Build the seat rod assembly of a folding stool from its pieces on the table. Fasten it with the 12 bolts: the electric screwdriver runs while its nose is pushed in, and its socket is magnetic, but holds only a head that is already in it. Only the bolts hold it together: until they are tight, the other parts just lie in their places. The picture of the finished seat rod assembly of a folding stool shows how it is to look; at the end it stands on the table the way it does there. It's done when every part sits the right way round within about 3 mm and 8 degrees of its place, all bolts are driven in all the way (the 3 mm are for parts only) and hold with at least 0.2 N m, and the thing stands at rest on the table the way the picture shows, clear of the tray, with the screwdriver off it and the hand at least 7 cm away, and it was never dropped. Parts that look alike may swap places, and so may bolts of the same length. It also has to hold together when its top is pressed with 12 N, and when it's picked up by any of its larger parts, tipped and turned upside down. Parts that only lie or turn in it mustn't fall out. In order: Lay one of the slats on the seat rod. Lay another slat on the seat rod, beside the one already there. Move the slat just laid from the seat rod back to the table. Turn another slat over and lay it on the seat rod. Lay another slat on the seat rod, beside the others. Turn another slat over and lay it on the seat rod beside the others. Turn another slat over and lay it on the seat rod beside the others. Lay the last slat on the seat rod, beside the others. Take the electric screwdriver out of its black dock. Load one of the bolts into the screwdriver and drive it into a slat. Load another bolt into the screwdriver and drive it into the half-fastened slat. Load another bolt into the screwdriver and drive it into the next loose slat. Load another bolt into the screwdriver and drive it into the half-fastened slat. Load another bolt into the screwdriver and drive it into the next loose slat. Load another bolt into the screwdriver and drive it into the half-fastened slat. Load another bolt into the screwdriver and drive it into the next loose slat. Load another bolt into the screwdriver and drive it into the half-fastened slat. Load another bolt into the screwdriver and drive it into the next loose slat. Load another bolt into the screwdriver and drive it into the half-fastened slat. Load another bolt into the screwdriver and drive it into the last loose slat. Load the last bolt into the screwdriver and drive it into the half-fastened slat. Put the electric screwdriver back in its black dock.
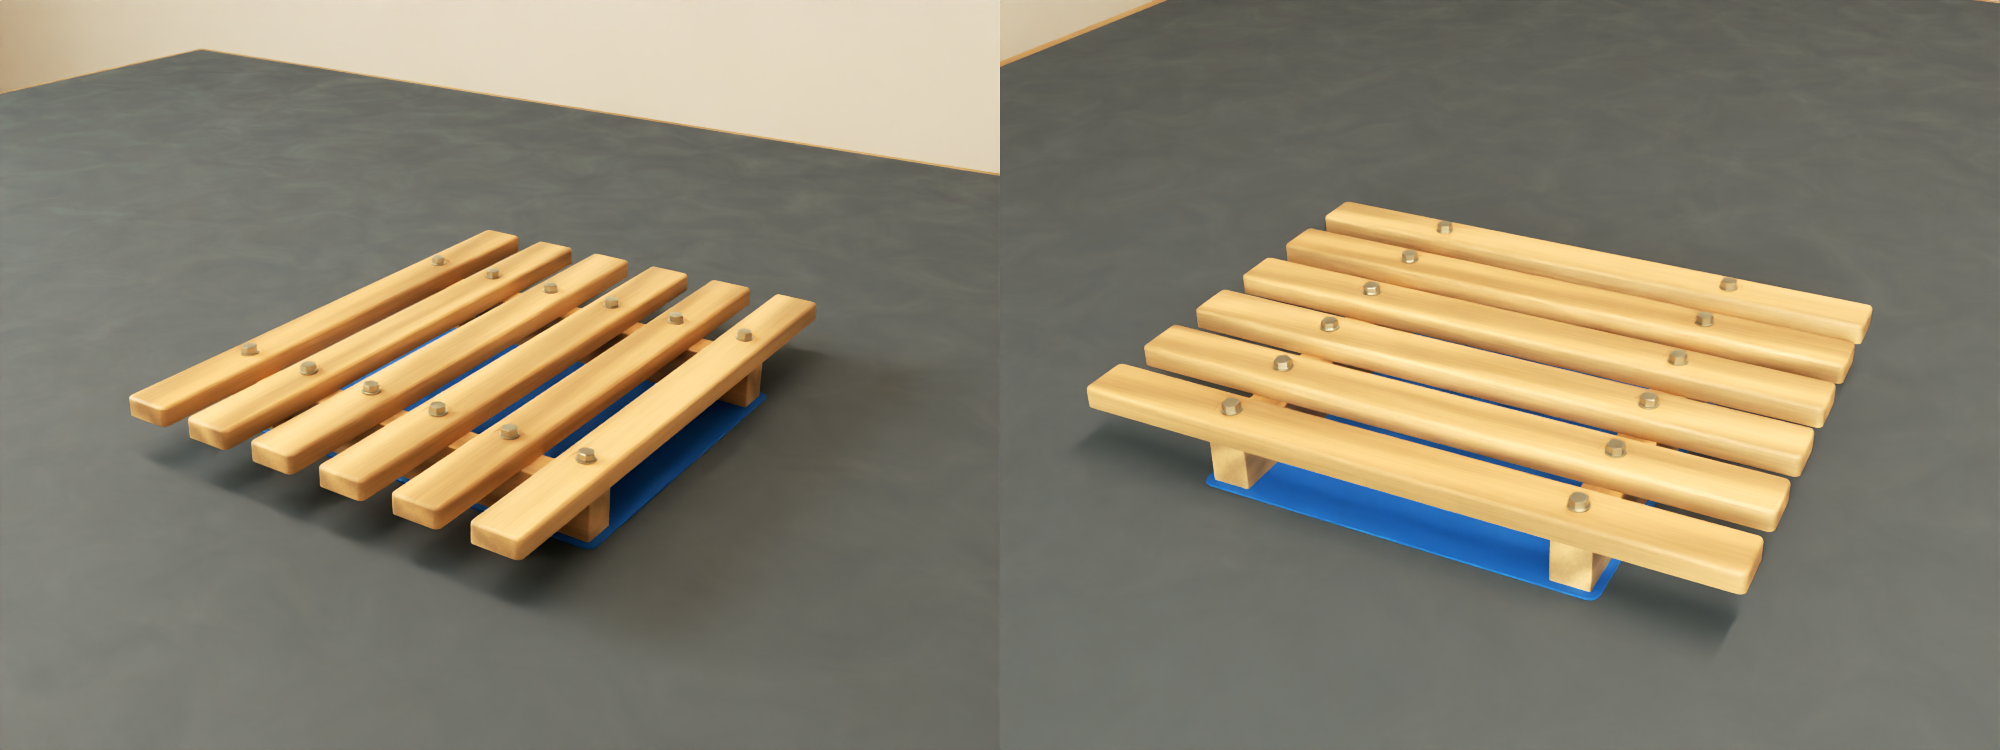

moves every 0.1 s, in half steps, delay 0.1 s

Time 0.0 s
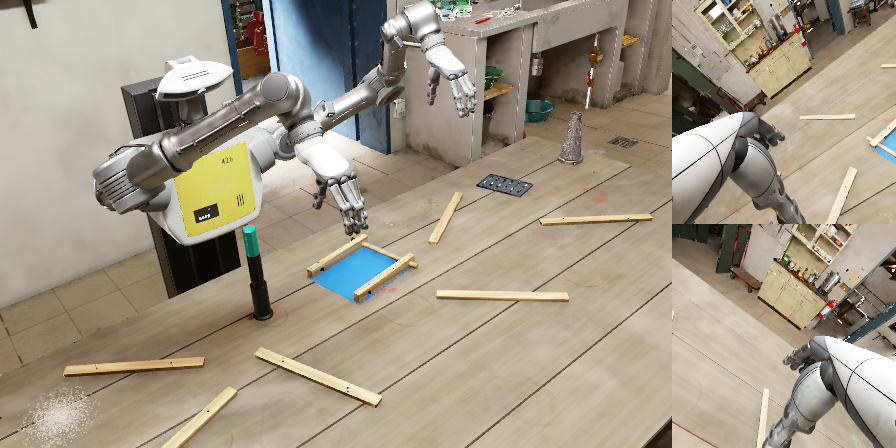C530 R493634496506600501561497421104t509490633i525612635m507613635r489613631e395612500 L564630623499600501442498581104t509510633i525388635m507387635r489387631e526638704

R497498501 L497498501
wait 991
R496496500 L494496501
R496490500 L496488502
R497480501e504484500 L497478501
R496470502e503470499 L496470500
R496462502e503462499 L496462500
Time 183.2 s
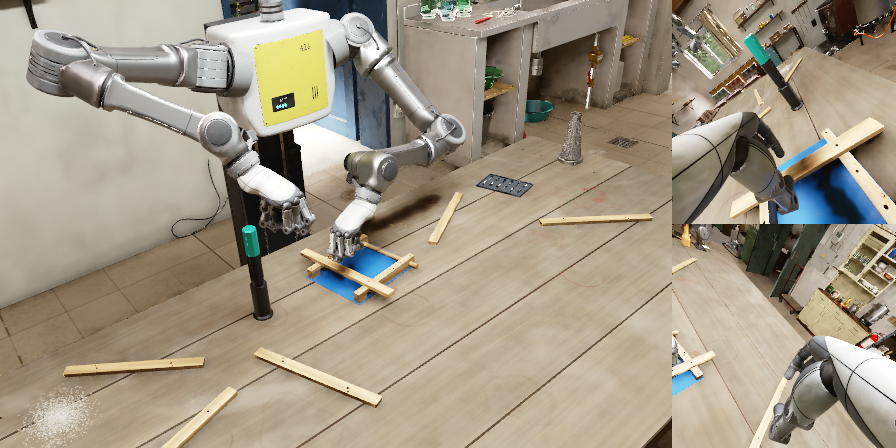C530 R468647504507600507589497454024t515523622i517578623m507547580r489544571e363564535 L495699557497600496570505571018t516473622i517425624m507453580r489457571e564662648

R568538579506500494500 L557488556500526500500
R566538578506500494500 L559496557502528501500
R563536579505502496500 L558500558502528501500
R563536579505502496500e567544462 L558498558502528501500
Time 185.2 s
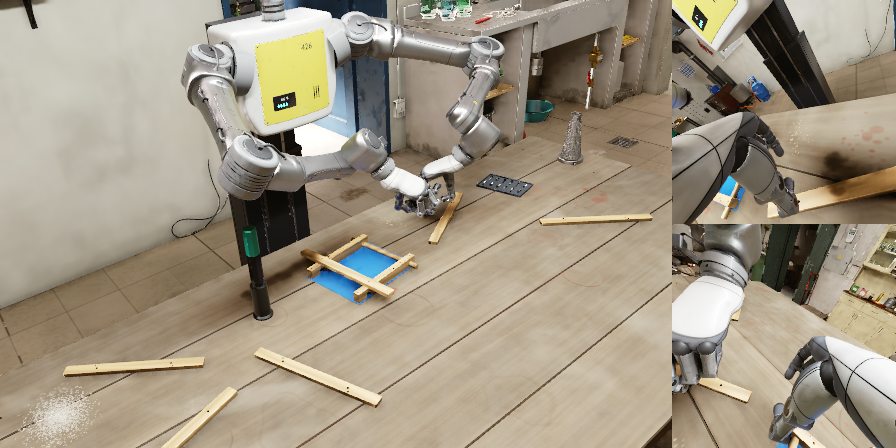C530 R542687587520595526587495452024t515523622i517578623m507547580r489544571e446621526 L555696617495600500597504477021t515475622i517424624m507453580r489457571e598619690

R554546563504500493500 L545518545501522498500
R539552547 L529528533503516499500
R518556524e515546531 L514536516
R502552508 L502536504
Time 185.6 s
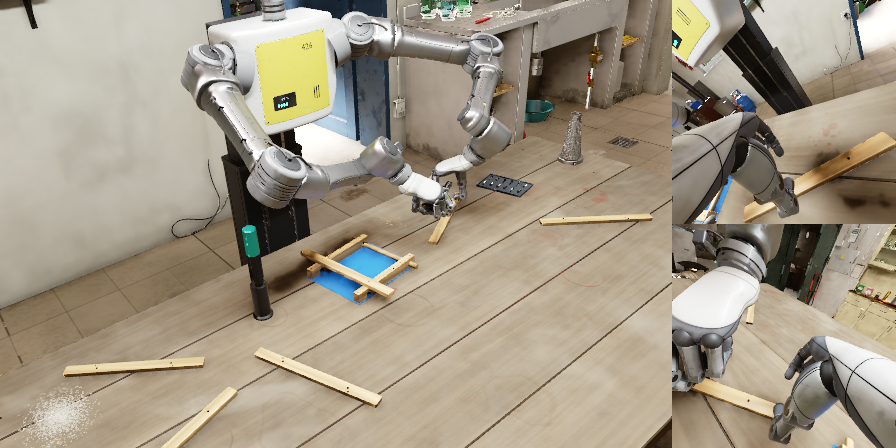C530 R553698599522593529587494452024t515523622i517578623m507547580r489544571e458632537 L563700625495600501593505463021t515475622i517424624m507453580r489457571e598617694

R497544501 L497528501
R497528501501500498500 L497516501
R496512500 L497506501
L497500501
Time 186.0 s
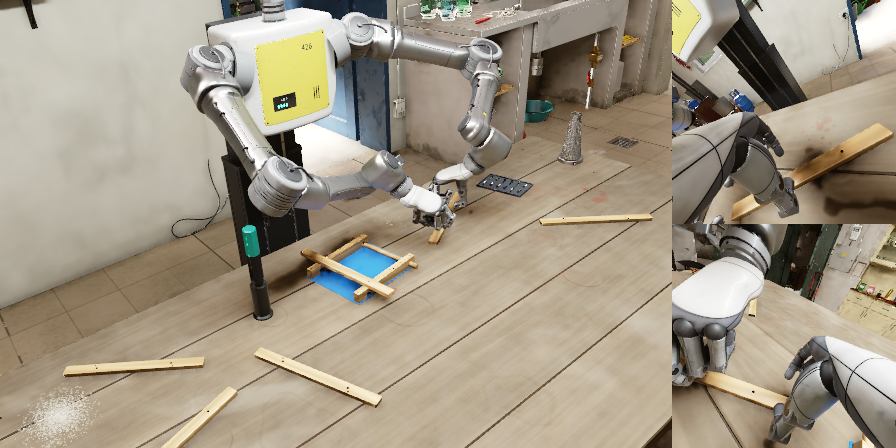C530 R553706600522593529587494452024t515523622i517578623m507547580r489544571e458639540 L564706625496600502593505463021t515475622i517424624m507453580r489457571e597621693

hold
hold
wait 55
R497504501 L497504501
R498516499500502500500 L499516502499502497500
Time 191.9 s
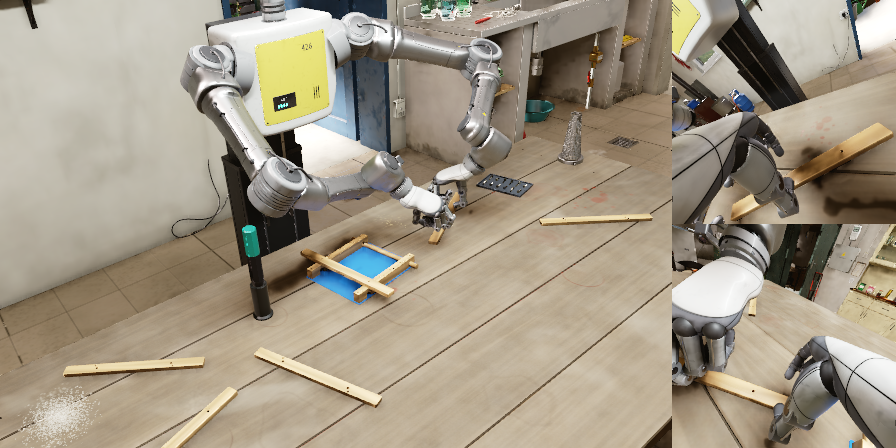C530 R553706600523593529587494452024t515523622i517578623m507547580r489544571e457640540 L564706625496600501593504463021t515475622i517424624m507453580r489457571e597621693

R498528499e501514510 L500526500498502496500
R500536500 L500534500498500496500
R500534500 L501534503
R499524502 L498526503499500497500e497510491
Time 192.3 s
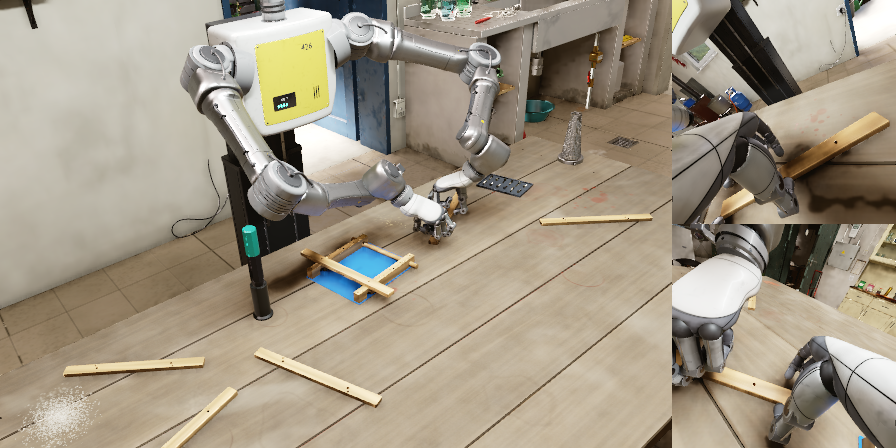C530 R553713599522593529587494451024t515523622i517578623m507547580r489544571e457643542 L564713625498600501593502463021t515475622i517424624m507453580r489457571e597624692

R497514501 L497516501
R497508498 L497508501
R497504498 L499504502
R498504499500500500500t500499501
